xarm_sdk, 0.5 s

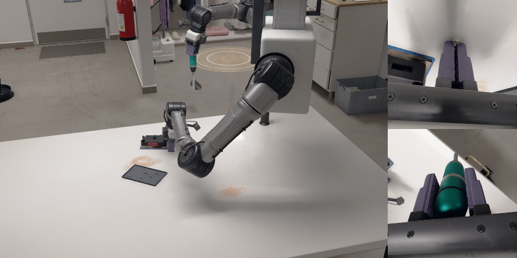R 403 -339 328, 25 -8 -97, -33 -95 0, 32. L 434 8 15, 11 5 -99, -35 94 1, 2. Base. Camera 62 1579 948, 16 -87 -46, -99 -17 -2
right.set_servo_cartesian([403.2, -339.1, 328.4, -180.0, -15.0, -19.0])
right.set_gripper_position(288)
left.set_servo_cartesian([434.4, 8.3, 15.1, 179.7, 6.9, -159.7])
left.set_gripper_position(15)
base.move(0.0, 0.0, 0.0)

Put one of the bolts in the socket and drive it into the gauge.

right.set_servo_cartesian([403.3, -338.8, 329.4, -180.0, -15.0, -19.0])
right.set_gripper_position(0)
left.set_servo_cartesian([435.0, 6.9, 32.8, 179.5, 6.6, -190.4])
left.set_gripper_position(0)
base.move(-0.2, 0.0, 0.0)
